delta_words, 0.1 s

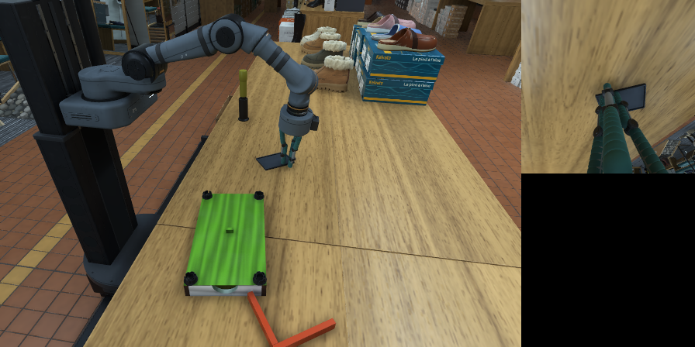R 106 589 932, -6 99 13, -56 7 -82, 16. Base. Camera 610, 1 57 82, 100 -2 0

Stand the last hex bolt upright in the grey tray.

R left 1 up 1 away 5 tipnear 3 ccw 1 tipright 1 close 1 B500500500
